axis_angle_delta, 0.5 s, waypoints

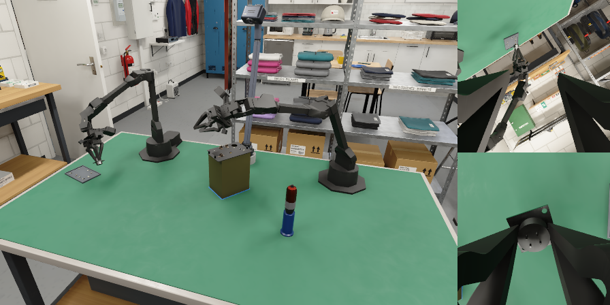R 379 -591 872, 39 44 -81, -25 -79 -55, 24. L 407 -82 1094, 17 -88 -45, 82 -13 56, 42. Camera 1341 318 1507, -85 -26 -45, -29 96 0

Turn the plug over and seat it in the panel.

right position: 6.7 12.1 4.5; rotation: 0.29 -0.63 0.72 30.4; gripper: 1.9
left position: 1.4 -0.2 0.7; rotation: -0.43 -0.78 -0.46 6.7
